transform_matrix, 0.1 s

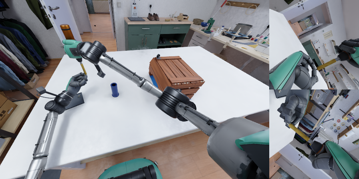R 684 136 1036, 99 0 -12, -2 99 -15, 0, tips 34 64 102, 20 39 66, 6 37 66, -9 34 62, -22 32 59. L 623 133 903, 26 -93 25, -96 -26 4, 0, tips 18 -40 106, 19 -52 108, 6 -45 63, -10 -43 56, -22 -41 51. Base. Head -14 37. Camera 163 -20 1243, 65 -19 -74, -23 -97 4
right matrix: -0.117 -0.020 0.993 0.684 -0.148 0.989 0.003 0.136 -0.982 -0.147 -0.118 1.036; gripper: 0.000; thumb: 0.034 0.064 0.102; index: 0.020 0.039 0.066; middle: 0.006 0.037 0.066; ring: -0.009 0.034 0.062; little: -0.022 0.032 0.059
left matrix: -0.031 -0.965 0.262 0.623 0.250 -0.261 -0.932 0.133 0.968 0.037 0.250 0.903; gripper: 0.000; thumb: 0.018 -0.040 0.106; index: 0.019 -0.052 0.108; middle: 0.006 -0.045 0.063; ring: -0.010 -0.043 0.056; little: -0.022 -0.041 0.051
base: 0.000 0.000 0.000
head: -0.240 0.652

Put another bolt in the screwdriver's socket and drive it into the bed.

right matrix: -0.120 -0.021 0.993 0.683 -0.148 0.989 0.003 0.136 -0.982 -0.147 -0.122 1.037; thumb: 0.034 0.065 0.102; index: 0.021 0.047 0.057; middle: 0.005 0.048 0.058; ring: -0.009 0.044 0.054; little: -0.022 0.041 0.047
left matrix: -0.032 -0.965 0.262 0.623 0.247 -0.261 -0.933 0.132 0.968 0.035 0.247 0.904; thumb: 0.018 -0.045 0.103; index: 0.021 -0.047 0.105; middle: 0.006 -0.045 0.064
